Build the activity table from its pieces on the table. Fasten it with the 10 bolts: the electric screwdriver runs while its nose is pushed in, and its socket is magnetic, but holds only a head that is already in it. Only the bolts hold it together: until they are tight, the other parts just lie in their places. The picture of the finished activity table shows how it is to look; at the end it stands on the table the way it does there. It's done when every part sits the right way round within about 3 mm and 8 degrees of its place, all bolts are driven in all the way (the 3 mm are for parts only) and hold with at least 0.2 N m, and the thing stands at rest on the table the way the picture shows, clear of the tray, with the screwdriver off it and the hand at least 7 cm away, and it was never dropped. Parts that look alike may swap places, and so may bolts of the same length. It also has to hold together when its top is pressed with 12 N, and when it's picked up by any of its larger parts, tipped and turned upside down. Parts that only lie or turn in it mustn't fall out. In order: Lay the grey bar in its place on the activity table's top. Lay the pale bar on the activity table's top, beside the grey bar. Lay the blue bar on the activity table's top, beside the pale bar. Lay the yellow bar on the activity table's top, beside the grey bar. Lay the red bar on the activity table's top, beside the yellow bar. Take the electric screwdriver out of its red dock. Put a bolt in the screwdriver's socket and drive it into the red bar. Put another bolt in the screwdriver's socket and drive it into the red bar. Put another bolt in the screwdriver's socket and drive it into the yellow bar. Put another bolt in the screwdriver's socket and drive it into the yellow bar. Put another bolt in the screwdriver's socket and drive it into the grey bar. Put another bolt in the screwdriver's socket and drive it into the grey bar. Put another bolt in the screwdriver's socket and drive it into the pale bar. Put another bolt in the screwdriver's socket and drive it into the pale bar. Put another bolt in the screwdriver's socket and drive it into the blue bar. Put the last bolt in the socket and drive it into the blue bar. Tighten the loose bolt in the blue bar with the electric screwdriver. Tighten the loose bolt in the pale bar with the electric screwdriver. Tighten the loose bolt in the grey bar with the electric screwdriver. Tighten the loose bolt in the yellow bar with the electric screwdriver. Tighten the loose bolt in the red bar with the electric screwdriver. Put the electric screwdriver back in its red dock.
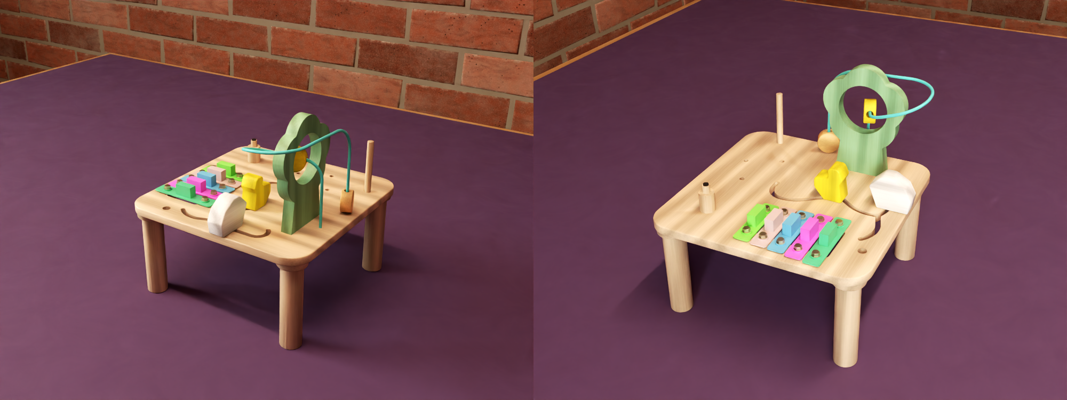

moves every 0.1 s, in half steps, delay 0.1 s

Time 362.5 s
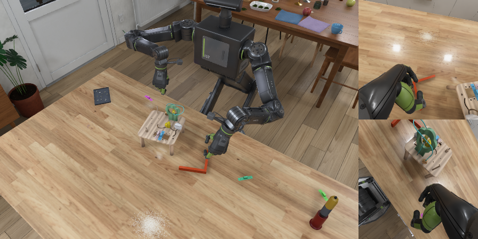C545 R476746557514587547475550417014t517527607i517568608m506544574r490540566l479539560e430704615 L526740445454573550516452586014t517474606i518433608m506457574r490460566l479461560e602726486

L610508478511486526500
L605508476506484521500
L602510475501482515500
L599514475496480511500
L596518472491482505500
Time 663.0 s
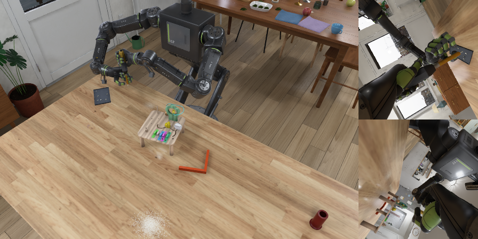C545 R420744564550511414586499550002t518534606i518560608m506543574r490540566l479539559e383714663 L411708556406529480519492402000t565404579i521467576m505471562r489472557l473463567e523724526

R482510505519500506500m500500497r500500497l500500498 L554504425505490504500
R476512501525500510500l500500498 L558500425503490505500e571508491
R467514501530500511500m500500498l500501498 L560496424503488505500
R462516499532502511500t500501499m500500499r500501499 L561496422503488505500
R463518498533502512500t499500500i500500501m500500502r500500502l500500502 L561496422503488505500
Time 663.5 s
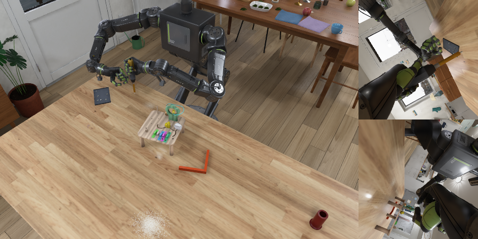C545 R413748566549529418586495550000t518535606i518558607m506543571r490540563l479539557e382710661 L424709537408526472528496404000t565404579i521467576m505471562r489472557l473463567e541727524

R467520501533502512500t500500501 L561498422505488504500
R466520504535504511500t500499501 L560498420505488504500
R464516505533506512500m500500502r500500502 L558498421503488505500
R463514503533506512500 L560498424503488505500e550504510
R465516502533506512500r500500501 L561502426503488505500
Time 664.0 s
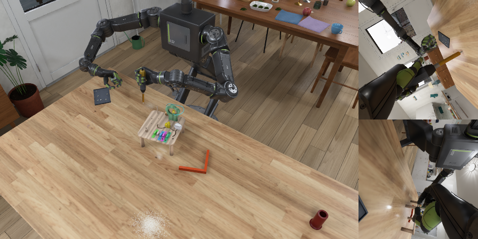C545 R402755567542558431589489545001t518535607i518559608m506543573r490540565l478539559e381706655 L441709515410521463539501408000t565404579i521467576m505471562r489472557l473463567e557729525

R465518502533508512500 L561504426503488505500
R463520503531510513500 L561504426504488507500e538506512
R462522501530510511500 L560502429502488508500
R462524501533510512500 L562502428501488506500
R464522500531512513500 L562500428503488505500i500500496e524500508
